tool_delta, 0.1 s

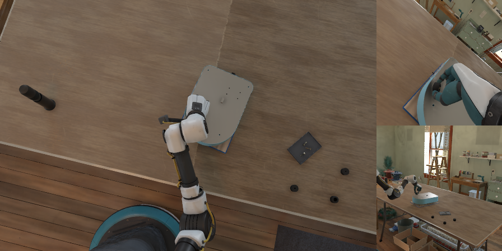R 13 1149 279, -6 100 0, 16 1 99, 10, tips 16 30 124, 16 66 125, 7 45 63, -10 43 56, -22 42 51. Base. Camera 1259, 0 98 19, 100 0 0

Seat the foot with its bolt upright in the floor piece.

R504500501500480500490t501515496i502484495m500500500r500500500l500500500 B500500500
